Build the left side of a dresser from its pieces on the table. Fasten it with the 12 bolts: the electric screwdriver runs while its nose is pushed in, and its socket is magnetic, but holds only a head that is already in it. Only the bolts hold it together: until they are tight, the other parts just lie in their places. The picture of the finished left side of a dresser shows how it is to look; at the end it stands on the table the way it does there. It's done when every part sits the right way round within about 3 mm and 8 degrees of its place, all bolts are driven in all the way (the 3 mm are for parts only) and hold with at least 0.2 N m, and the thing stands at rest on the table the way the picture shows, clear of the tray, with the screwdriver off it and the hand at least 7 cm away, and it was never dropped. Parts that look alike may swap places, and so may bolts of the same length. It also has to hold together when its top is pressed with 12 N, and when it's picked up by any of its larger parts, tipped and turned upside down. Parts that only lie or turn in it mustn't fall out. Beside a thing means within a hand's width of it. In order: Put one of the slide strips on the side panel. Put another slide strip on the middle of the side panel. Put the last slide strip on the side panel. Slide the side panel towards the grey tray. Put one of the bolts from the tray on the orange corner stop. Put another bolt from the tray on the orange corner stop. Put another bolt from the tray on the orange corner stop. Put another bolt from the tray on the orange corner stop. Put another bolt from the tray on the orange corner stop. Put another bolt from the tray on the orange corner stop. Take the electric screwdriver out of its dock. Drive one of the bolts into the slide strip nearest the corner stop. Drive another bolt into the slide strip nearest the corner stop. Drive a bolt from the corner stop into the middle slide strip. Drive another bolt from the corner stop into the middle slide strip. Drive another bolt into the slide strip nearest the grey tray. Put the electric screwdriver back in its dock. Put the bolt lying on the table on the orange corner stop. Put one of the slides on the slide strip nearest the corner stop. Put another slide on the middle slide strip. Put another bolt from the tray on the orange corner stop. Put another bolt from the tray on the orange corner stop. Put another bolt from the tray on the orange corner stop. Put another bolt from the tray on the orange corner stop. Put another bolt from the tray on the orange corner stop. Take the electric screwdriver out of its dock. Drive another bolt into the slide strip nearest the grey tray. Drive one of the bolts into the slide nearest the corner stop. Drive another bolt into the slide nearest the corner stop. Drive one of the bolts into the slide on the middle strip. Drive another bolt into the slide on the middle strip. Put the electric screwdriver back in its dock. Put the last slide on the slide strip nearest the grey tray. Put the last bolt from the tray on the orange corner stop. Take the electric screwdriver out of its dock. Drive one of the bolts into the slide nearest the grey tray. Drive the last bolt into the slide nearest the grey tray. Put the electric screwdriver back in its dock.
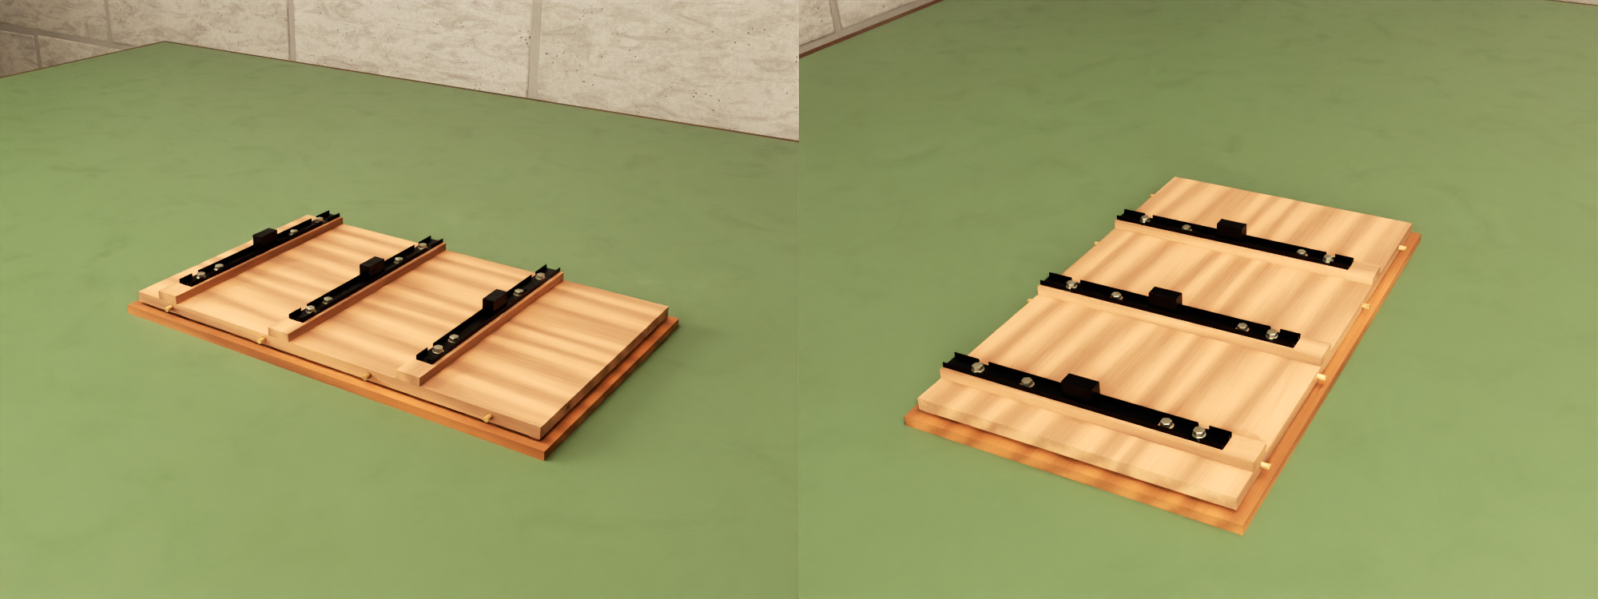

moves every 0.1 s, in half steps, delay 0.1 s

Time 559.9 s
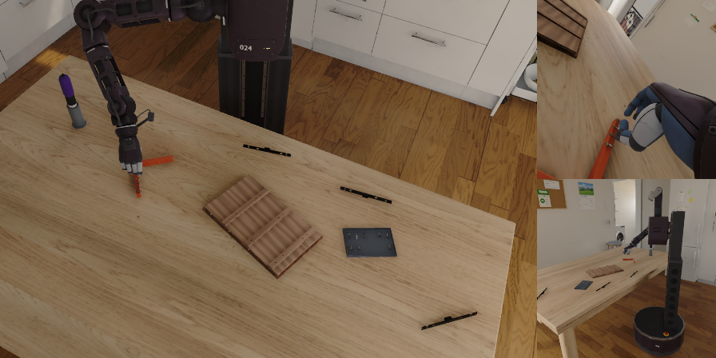C552 R422787474504599485528485405001t515529591i515549591m505536562r492534555l482533550e390706549

B513544500
B514548500
B514552500
B515556500
B517559500
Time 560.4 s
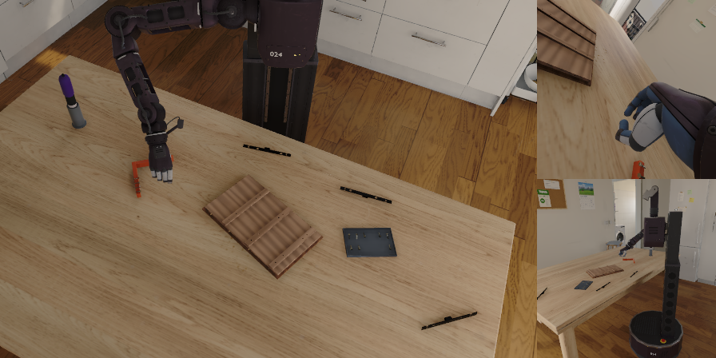C552 R446787468504599485528485405001t515529591i515549591m505536562r492534555l482533550e414706543

B518563500
B518566500
B519568500
B519570500
B520572500
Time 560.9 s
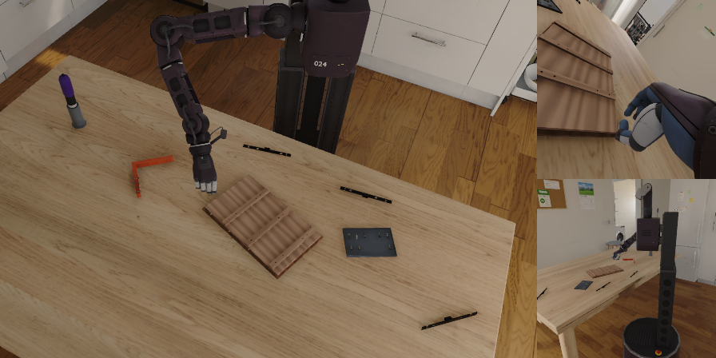C552 R480786459503599485528485405001t515529591i515549591m505536562r492534555l482533550e447706534

B520574500
B521574500
B521576500
B521574500
B521575500
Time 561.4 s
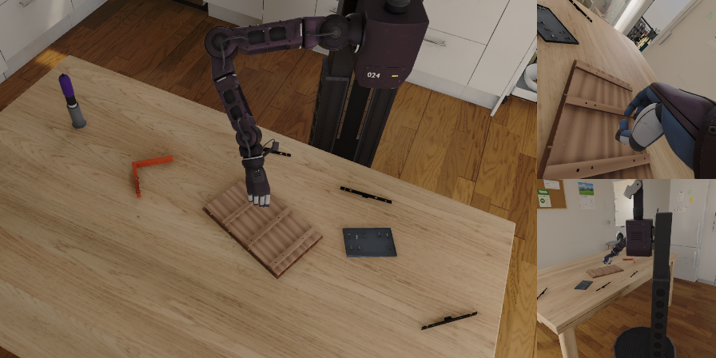C552 R518787449503599485528485405001t515529591i515549591m505536562r492534555l482533550e485706524

B521574501
B520574501
B520572500
B520572500
B519569500
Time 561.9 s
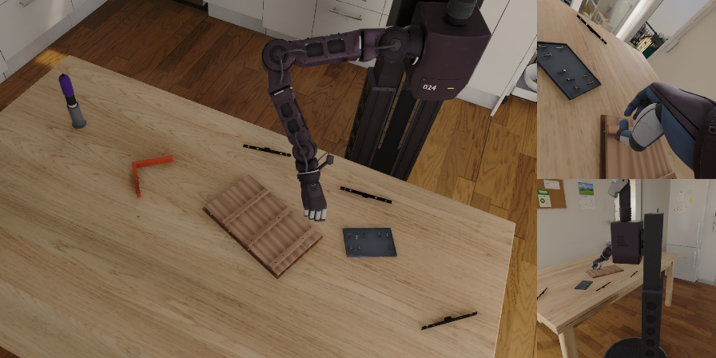C552 R557787438503599485528485405001t515529591i515549591m505536562r492534555l482533550e524706513

B518566500
B518564500
B517561500
B516557500
B515554500
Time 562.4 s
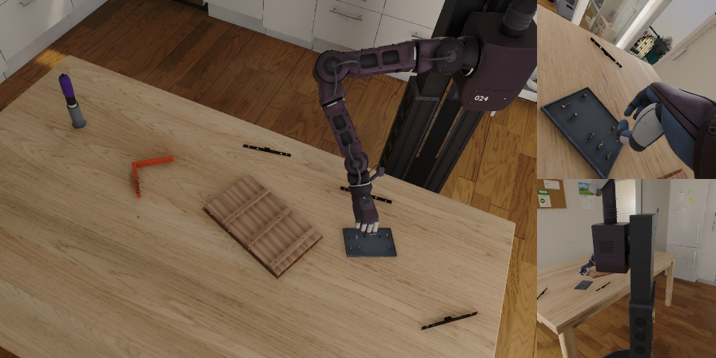C552 R591787429503599485528485405001t515529591i515549591m505536562r492534555l482533550e558706504

B514551500
B512546500
R502498500 B511541500
B511537500
B509532500
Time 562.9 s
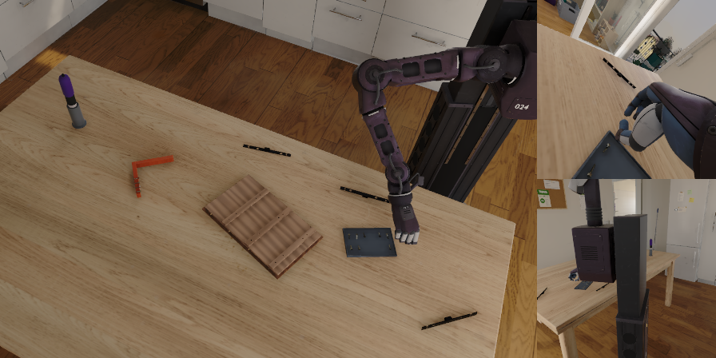C552 R617787422503599485528485405001t515529591i515549591m505536562r492534555l482533550e584706497

B508528500
B506522500
B505517500
B503511500
B502506500
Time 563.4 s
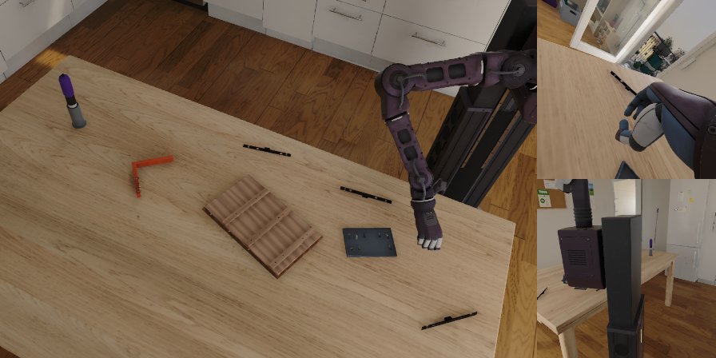C552 R630786418503599485528485405001t515529591i515549591m505536562r492534555l482533550e597706494

hold
hold
hold
hold
hold
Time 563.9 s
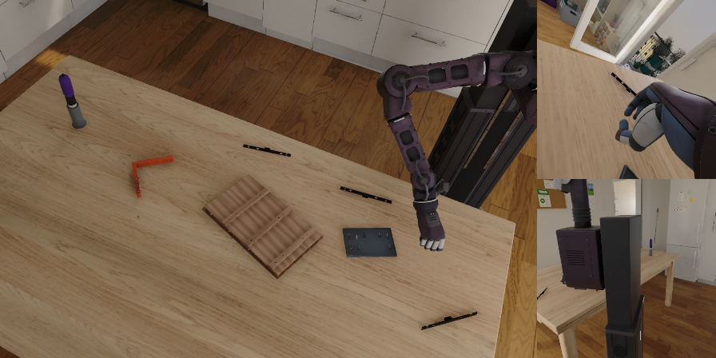C552 R631787418503599485528485405001t515529591i515549591m505536562r492534555l482533550e599706493

hold
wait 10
R498500502502504500500
R487500507506514498500
R475502514510526497500
R460504519514540495500
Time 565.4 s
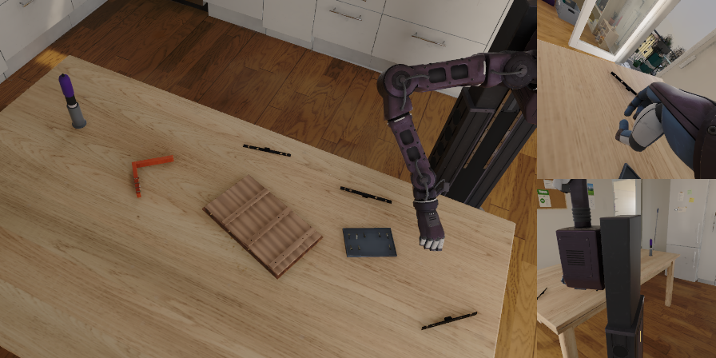C552 R631787419503599487525486404001t515529591i515549591m505536562r492534555l482533550e599706493

R450504524516550495500
R444504526516556497500
R440504528514560497500
R440504530512562499500
R440506530512562501500
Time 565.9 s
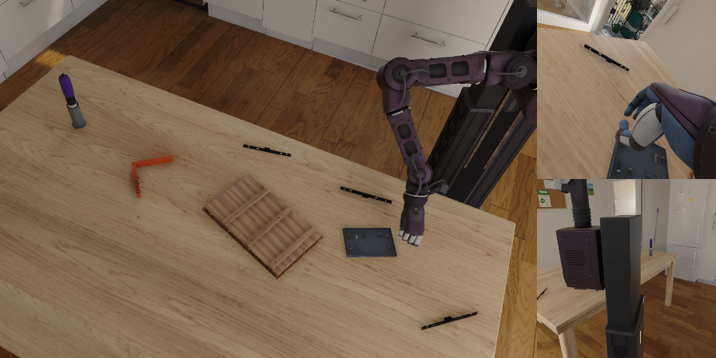C552 R618788424504600497484498401001t515529591i515549591m505536562r492534555l482533550e598702496

R440504530510564503500
R442504528506562502500
R442504528504562504500
R444504528502562506500
R444506528499562510500
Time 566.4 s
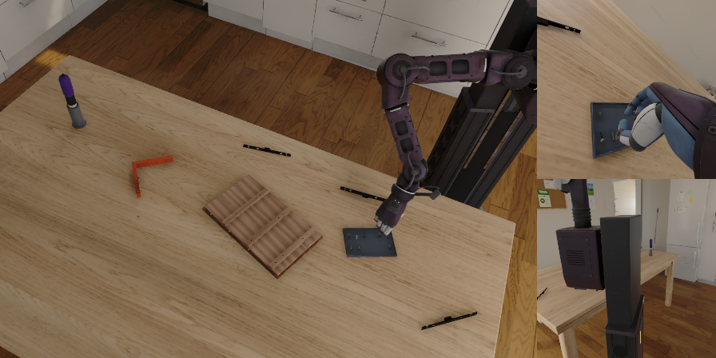C552 R603789431504600502436504423001t515529591i515549591m505536562r492534555l482533550e598700497

R448508528497556510500
R452510526497550512500
R462514521497540510500
R479530512497526508500
R492542505
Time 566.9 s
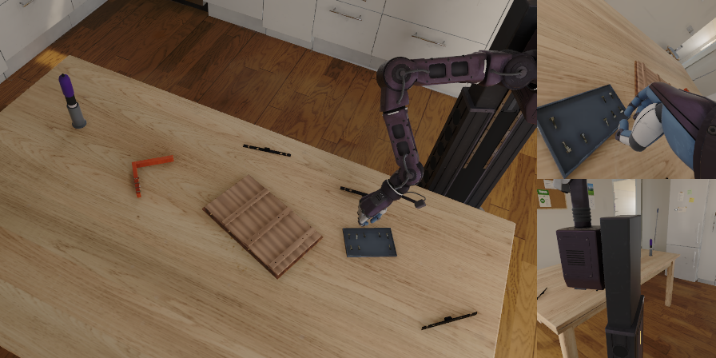C552 R591791438497600500409497459001t515529591i515549591m505536562r492534555l482533550e598702496

R500542500
R502530500500500500500
hold
R502502500
hold
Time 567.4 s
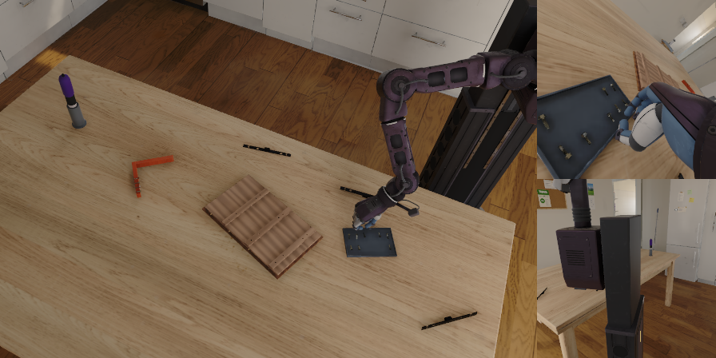C552 R589799438495600499407495463001t515529591i515549591m505536562r492534555l482533550e599708494

hold
hold
hold
hold
hold
hold
hold
hold
hold
hold
R502500500
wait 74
R502502496
R505508490
R507516484500498500500
R509518485
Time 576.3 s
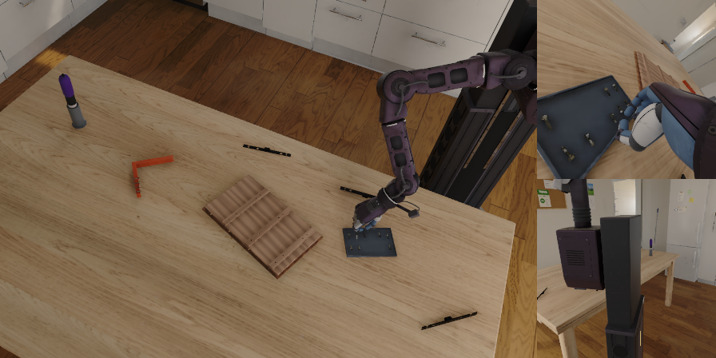C552 R590800437495600499407495463001t515529591i515549591m505536562r492534555l482533550e599709493

R507518488500498502500
R504514494
R500508498
hold
R502500500
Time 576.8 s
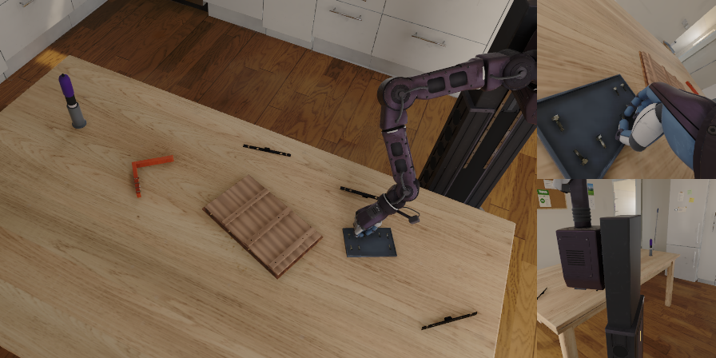C552 R590804435495600499408495462001t515529591i515549591m505536562r492534555l482533550e600713491

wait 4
Rt500501499
Rt500502499i500499500m500500499r500500499l500500499
Rm500500498r500500498
Rl500500498
Rm500500498r500500498
Ri500499500
hold
R504500500500500498500t500501500
R508500501502500496500
R510500501502500494500t500500501m500500502r500500502l500500502
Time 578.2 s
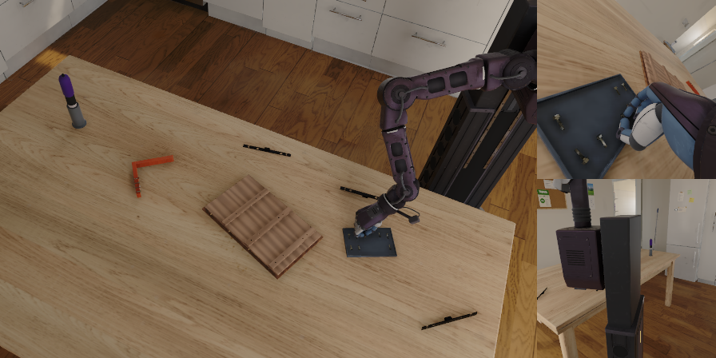C552 R591804435496600499408496462000t515531590i515548591m506536559r492534553l482533548e600713491

R510500499502500494500
R508500501
R506500500502500496500m500500502r500500502
Rr500500501
hold
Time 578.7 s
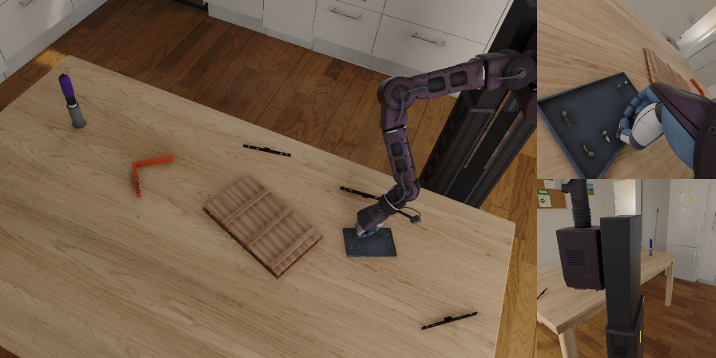C552 R592804435500600501407500462000t515531591i515548591m506536562r492534555l482533550e600713491

R502500500
Ri500500501
hold
hold
hold
hold
R502502500
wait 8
Ri499501501
hold
Rt500505500i501496500
hold
Ri501495500
R502496500t500500499i500500499
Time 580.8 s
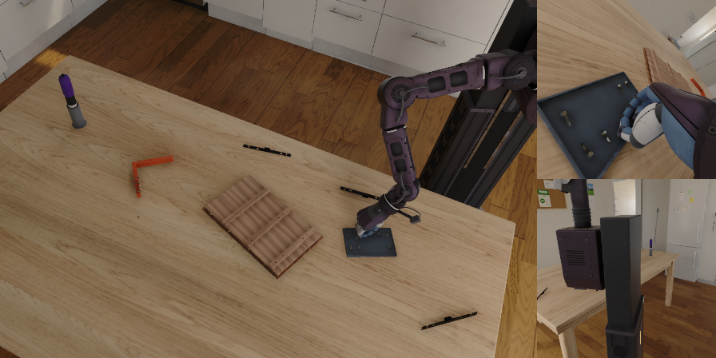C552 R592804435500600501407500462000t515534591i516545592m506536563r492534555l482533550e600713491

R502500500t500502498i500497498m500501498r500500499
R502506500t501504497i501496497m500500497r500500497l501500498
Rt501505497
Rt501506497i501494497m500500497
Rm500500497r500500498l500500498
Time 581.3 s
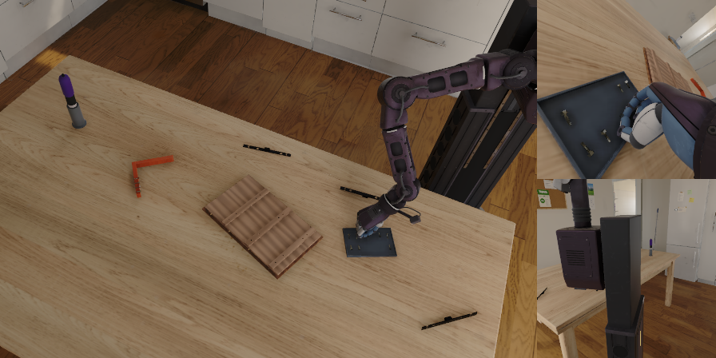C552 R592804436500600501407500462000t515534590i517545591m506536560r492534553l483533548e600713491

Rr500500498
Rt501503499i500496498m500500497r500500498l500500498
Rr500500498e502510506
Rm500501498r500501498l500501499
R502500502i501497498m500501500
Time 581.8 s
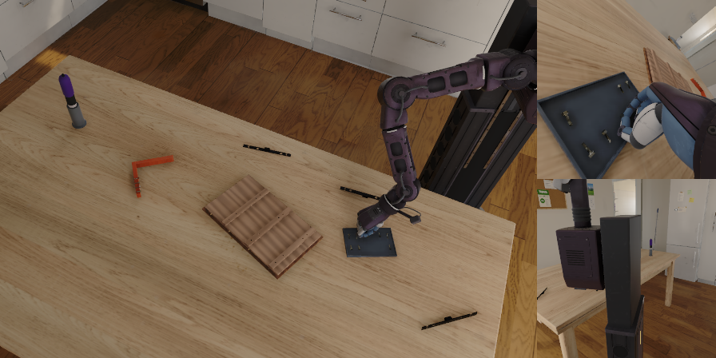C552 R593804435500600501408500462000t515534589i516545591m506537556r492534550l482533546e600713491

R502496500
R502492500
R502488500
R500488500t500503499i500496498
Rm500500499l500500499
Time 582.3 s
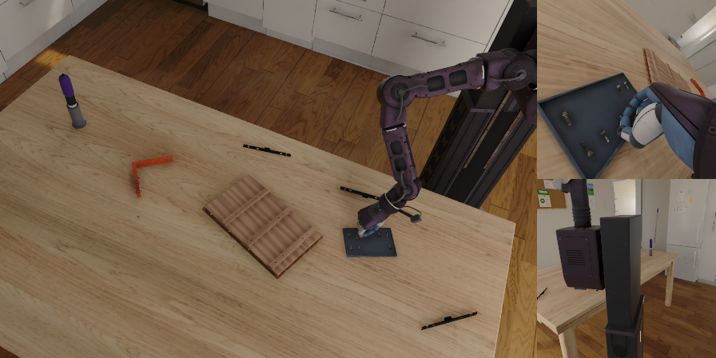C552 R593803435500600501407500462000t515534590i516545591m506538556r492535549l482534545e600713492

Rm500500498r499501499l500501499
Rl500501498
Rm500500498r500501498
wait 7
R502498500
R504488500
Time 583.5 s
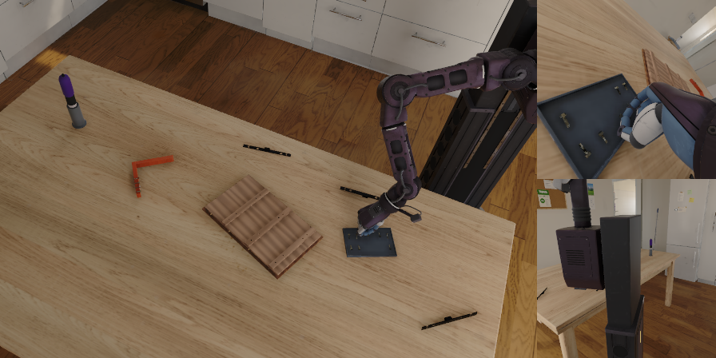C552 R592803435500600501407500462000t515534590i516545591m506538553r492536547l482535543e600712492

R504474500
R502458500
R502448500
R502444500i501496497
R504448502
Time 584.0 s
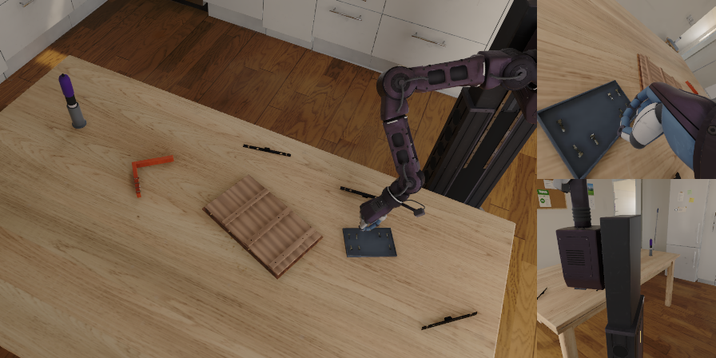C552 R593794435500600501407500462000t515534590i516545591m506538553r492536547l482535543e599707494

R502460500
R502468500
R500480500
hold
hold
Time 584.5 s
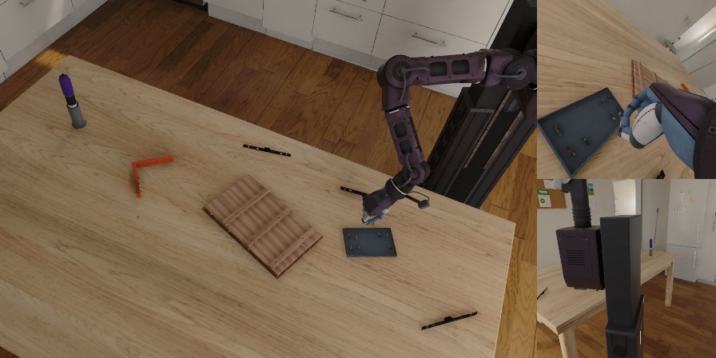C552 R593786436500600501407500462000t515534590i516545591m506538553r492536547l482535543e598701496

hold
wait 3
B499498500
B498494500
R502500500i501495497 B497490500
B496486500
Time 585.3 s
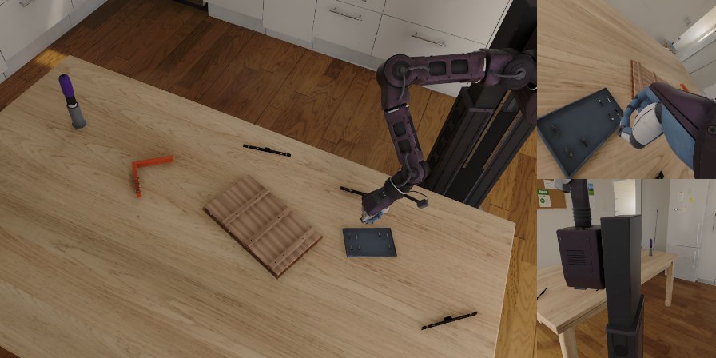C552 R591786436500600501407500462000t515534590i516545591m506538553r492536547l482535543e597701497

B495482500
B494478500
B493474500
B492470500
B491467500
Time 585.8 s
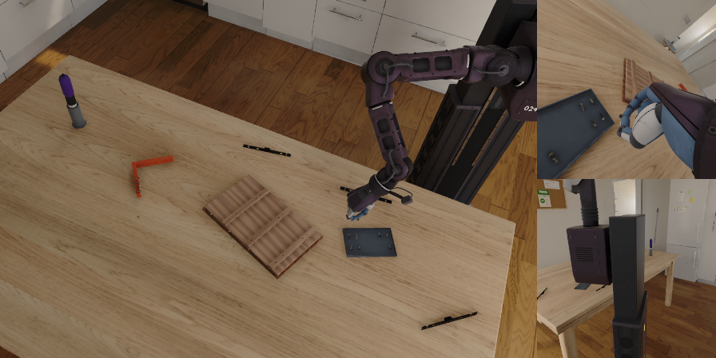C552 R580786439500600501407500462000t515534590i516545591m506538553r492536547l482535543e587701499

B490463500
B489460500
B487456500
B486453500
B486451499
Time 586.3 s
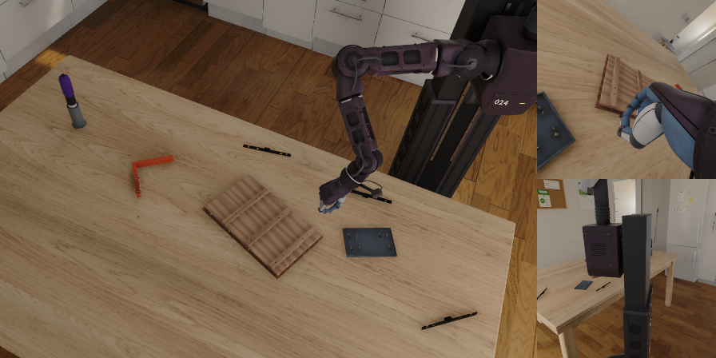C552 R560786444500600501407500462000t515534590i516545591m506538553r492536547l482535543e568701504

B486448499
B485446500
B484443500
B484442500
B483440500
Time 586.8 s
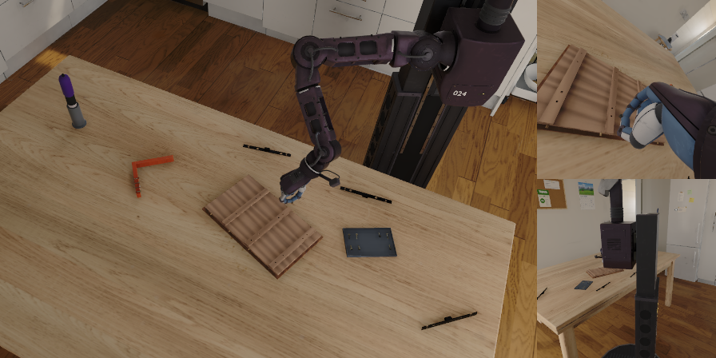C552 R531786452500600501407500462000t515534590i516545591m506538553r492536547l482535543e540701512

B482438500
B482436500
B482435500
B482435500
B481434499
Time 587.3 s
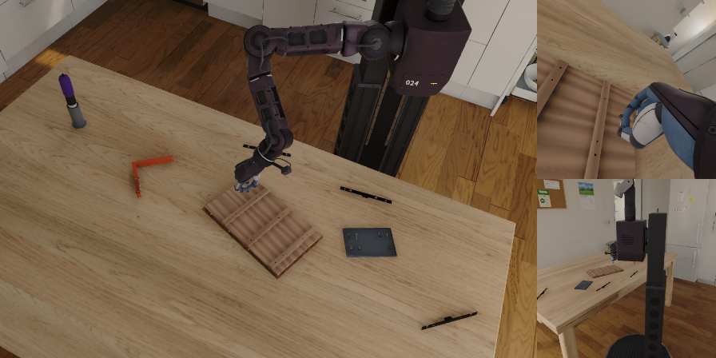C552 R502786460500600501407500462000t515534590i516545591m506538553r492536547l482535543e508701521

B481434499
Rt500503499 B481434500
B482433500
B482434500
B481434500
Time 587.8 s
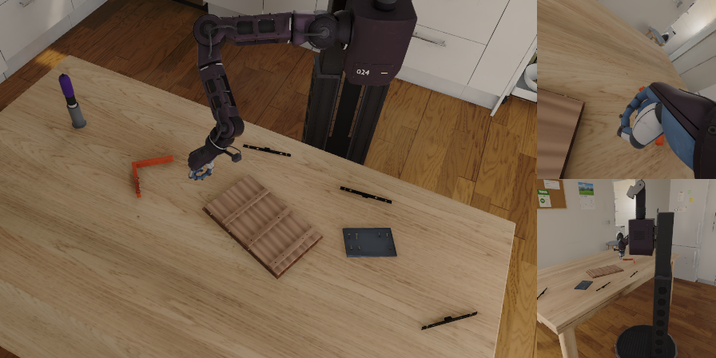C552 R464786471500600501407500462000t515534590i516545591m506538553r492536547l482535543e473701530

B482436500
B482437500
B482438500
B483440500
B484441499
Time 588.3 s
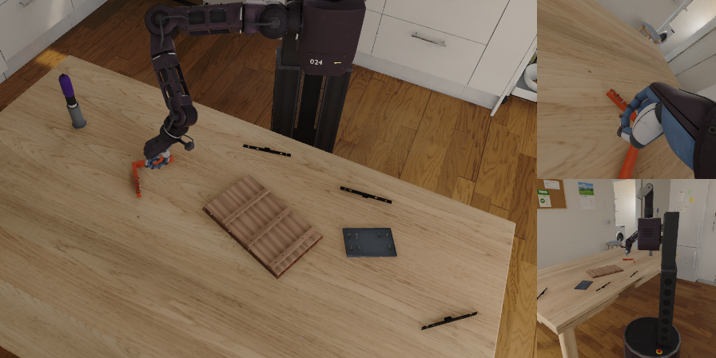C552 R431786480500600501407500462000t515534590i516545591m506538553r492536547l482535543e440701539

B484443499
B485446500
B485448500
B486451500
B487454500
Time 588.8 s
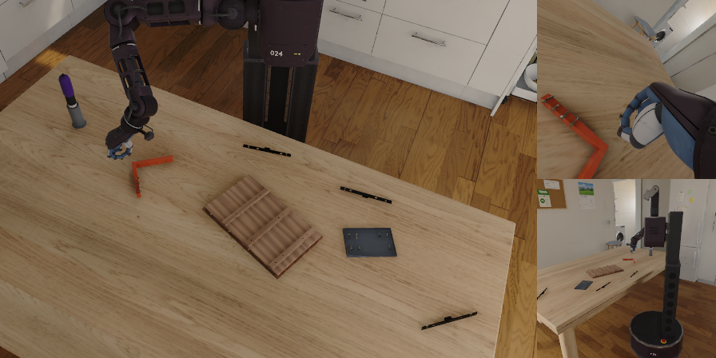C552 R402786488500600501407500462000t515534590i516545591m506538553r492536547l482535543e410701548

B488457500
B489460500
B490464500
B491468500
B492471500
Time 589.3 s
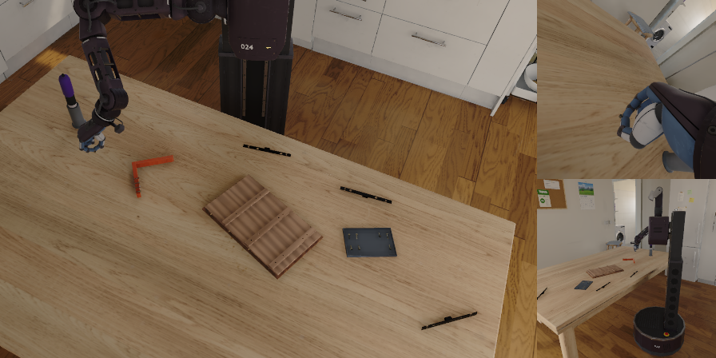C552 R381786494500600501407500462000t515534590i516545591m506538553r492536547l482535543e388701554

B493475500
B494479500
B495482500
B496486500
B497490500
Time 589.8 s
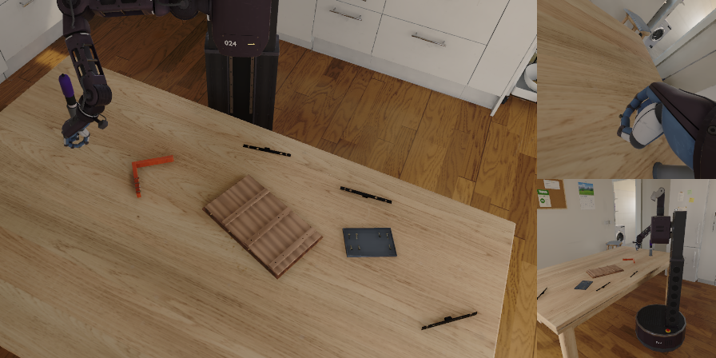C552 R369786497500600501407500462000t515534590i516545591m506538553r492536547l482535543e376701557

Ri501495496 B498495500
hold
Rt500502500i501496497
Rm500500501r500500501l500500501
hold
